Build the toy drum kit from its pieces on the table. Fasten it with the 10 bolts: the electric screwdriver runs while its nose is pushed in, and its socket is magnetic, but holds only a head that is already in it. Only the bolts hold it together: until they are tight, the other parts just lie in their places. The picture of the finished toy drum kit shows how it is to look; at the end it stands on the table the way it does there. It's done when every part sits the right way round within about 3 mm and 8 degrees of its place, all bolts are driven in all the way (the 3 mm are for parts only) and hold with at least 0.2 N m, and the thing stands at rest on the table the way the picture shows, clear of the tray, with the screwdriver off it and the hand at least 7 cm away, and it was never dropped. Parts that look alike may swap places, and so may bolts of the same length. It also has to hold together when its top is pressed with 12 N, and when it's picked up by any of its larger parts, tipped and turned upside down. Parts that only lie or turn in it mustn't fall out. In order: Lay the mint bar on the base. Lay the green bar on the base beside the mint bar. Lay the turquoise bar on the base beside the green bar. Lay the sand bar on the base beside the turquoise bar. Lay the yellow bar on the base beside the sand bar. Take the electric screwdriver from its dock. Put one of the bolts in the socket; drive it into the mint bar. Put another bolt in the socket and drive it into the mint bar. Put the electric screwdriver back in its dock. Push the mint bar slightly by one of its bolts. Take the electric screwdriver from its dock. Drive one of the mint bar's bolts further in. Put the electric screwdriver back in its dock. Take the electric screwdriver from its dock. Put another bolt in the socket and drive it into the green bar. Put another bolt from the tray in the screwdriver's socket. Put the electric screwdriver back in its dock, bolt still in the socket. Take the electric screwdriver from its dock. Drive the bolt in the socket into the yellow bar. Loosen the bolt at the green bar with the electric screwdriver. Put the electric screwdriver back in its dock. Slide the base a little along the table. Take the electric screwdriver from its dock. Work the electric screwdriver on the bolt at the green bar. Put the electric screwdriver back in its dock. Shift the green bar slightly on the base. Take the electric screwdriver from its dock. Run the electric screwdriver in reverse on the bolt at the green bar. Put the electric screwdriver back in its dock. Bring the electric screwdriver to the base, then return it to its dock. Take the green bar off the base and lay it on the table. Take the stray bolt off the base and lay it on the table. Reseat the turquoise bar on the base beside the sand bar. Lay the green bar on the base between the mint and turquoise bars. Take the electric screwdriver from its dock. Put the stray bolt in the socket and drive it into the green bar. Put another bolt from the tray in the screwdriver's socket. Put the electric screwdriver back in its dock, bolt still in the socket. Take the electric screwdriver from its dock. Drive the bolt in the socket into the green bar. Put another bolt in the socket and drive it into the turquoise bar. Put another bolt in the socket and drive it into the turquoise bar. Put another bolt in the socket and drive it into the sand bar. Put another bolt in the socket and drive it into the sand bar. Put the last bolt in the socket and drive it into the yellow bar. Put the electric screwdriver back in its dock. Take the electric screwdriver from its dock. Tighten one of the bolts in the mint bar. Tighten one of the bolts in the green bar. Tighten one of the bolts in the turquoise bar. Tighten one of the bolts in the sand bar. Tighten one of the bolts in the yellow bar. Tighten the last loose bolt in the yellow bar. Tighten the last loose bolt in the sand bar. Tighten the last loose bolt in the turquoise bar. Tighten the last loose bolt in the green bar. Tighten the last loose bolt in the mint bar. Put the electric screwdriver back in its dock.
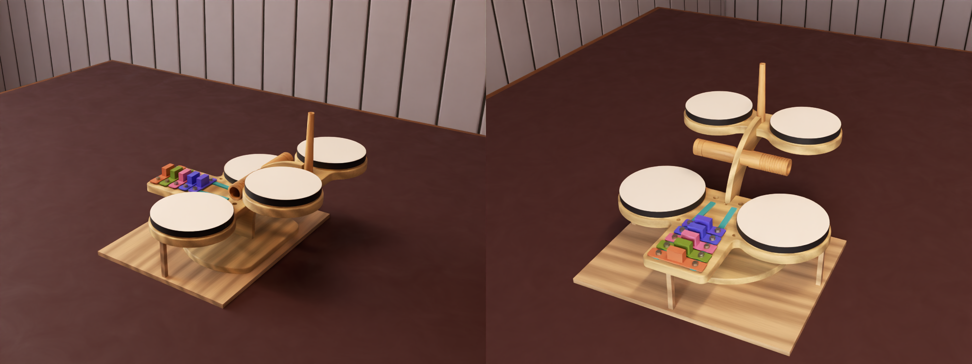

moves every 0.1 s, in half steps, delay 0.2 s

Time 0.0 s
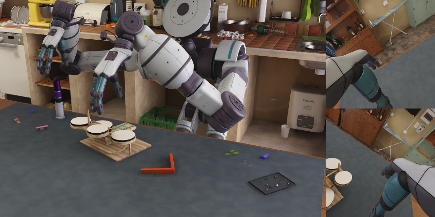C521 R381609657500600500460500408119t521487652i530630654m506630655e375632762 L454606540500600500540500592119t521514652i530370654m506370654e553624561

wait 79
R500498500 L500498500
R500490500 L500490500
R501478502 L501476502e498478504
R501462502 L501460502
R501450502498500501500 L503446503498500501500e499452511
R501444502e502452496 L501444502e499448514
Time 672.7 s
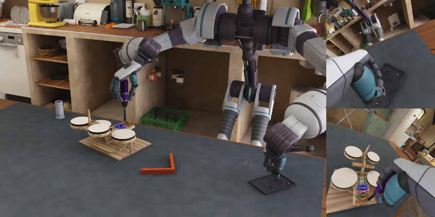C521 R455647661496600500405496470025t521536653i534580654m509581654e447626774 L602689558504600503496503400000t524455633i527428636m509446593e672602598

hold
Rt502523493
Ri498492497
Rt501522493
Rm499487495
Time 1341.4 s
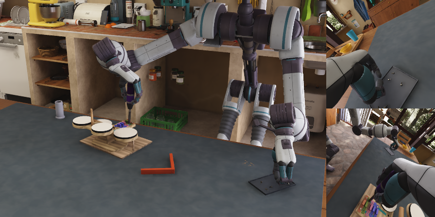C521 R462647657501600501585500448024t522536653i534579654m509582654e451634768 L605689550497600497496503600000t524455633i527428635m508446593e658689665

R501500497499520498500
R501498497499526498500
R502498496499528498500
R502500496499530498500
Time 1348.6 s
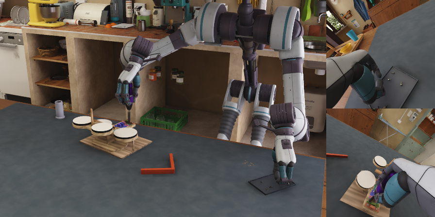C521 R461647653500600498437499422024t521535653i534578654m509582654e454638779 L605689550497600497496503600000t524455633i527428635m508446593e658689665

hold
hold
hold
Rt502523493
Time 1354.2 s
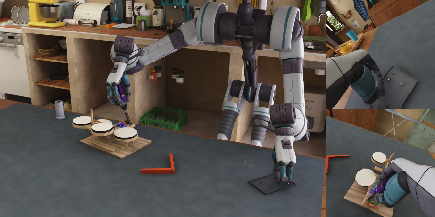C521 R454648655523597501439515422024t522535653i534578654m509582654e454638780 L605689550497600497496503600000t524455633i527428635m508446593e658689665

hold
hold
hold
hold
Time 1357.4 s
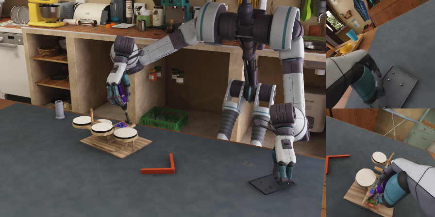C521 R454648655523597501439515422024t521535653i533578654m509582654e454638780 L605689550497600497496503600000t524455633i527428635m508446593e658689665

hold
hold
hold
hold
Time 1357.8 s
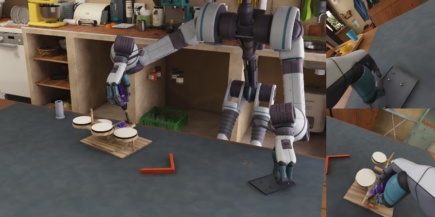C521 R454648655523597501439515422024t521535653i533578654m509582654e454638780 L605689550497600497496503600000t524455633i527428635m508446593e658689665

hold
Rt502523493
hold
hold
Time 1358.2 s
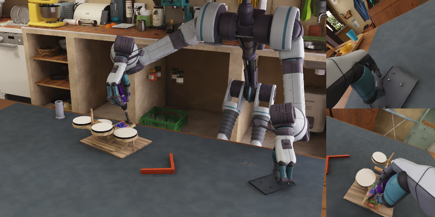C521 R454648655523597501439515422024t521535653i533578654m509582654e454638780 L605689550497600497496503600000t524455633i527428635m508446593e658689665

hold
hold
hold
hold
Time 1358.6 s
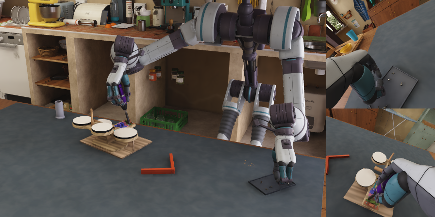C521 R454648655523597501439515422024t521535653i533578654m509582654e454638780 L605689550497600497496503600000t524455633i527428635m508446593e658689665

hold
hold
hold
hold
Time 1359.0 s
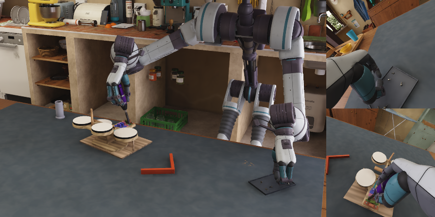C521 R454648655523597501439515422024t521535653i533578654m509582654e454638780 L605689550497600497496503600000t524455633i527428635m508446593e658689665

hold
hold
hold
hold
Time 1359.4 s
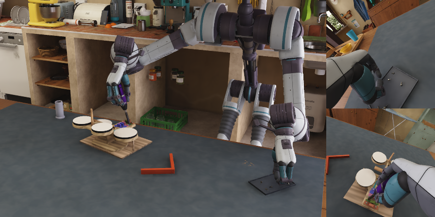C521 R454648655523597501439515422024t521535653i533578654m509582654e454638780 L605689550497600497496503600000t524455633i527428635m508446593e658689665

hold
hold
R500498500500496500500
R501500502498488501500
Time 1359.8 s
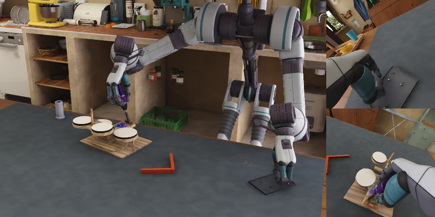C521 R454648655523597501439515422024t521535653i533578654m509582654e454638780 L605689550497600497496503600000t524455633i527428635m508446593e658689665

R499500503496480500500
R499500503494476499500
R499500503494474499500t501523493
R498500501494476499500
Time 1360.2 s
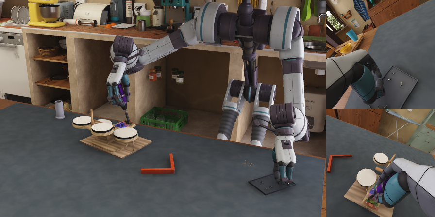C521 R454648655523597501447513416024t522535653i533578654m509582654e454637782 L605689550497600497496503600000t524455633i527428635m508446593e658689665

R500500500494476499500
R500500500494476499500
R502500499494474499500
R503500501494474499500
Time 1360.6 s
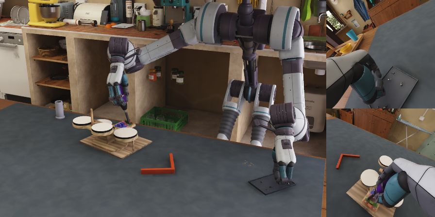C521 R454648655523597501463510407024t522535653i533578654m509582654e454637784 L605689550497600497496503600000t524455633i527428635m508446593e658689665

R503500501494476499500
R501500502494476499500
R499500503494476499500
R499500503494476499500
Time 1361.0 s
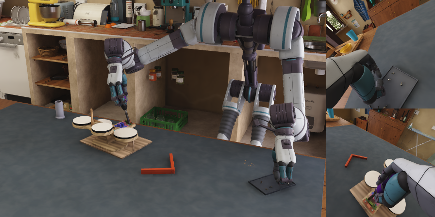C521 R454648655523597501481506402024t522535653i533578654m509582654e455637785 L605689550497600497496503600000t524455633i527428635m508446593e658689665

R498500501494476499500
R498500501494474499500t500523493i499492498
R498500501496474500500
R500500500496476500500
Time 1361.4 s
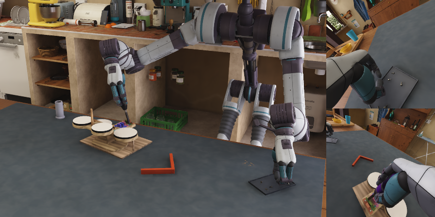C521 R454648655524597501499502400024t522535653i533578654m509582654e455638784 L605689550497600497496503600000t524455633i527428635m508446593e658689665

R500500500494476499500
R500500500494476499500m500487495
R500500500494474499500
R501500502496474500500
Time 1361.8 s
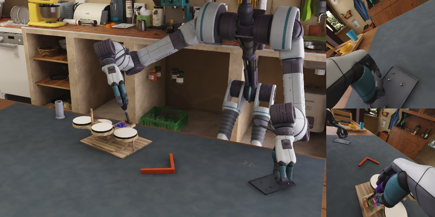C521 R454648655524597501519497402024t522535653i534578654m509582654e455639781 L605689550497600497496503600000t524455633i527428635m508446593e658689665

R501500502496476500500m499487495
R501500502494476499500
R498500501494476499500
R498500501496476500500t500522494
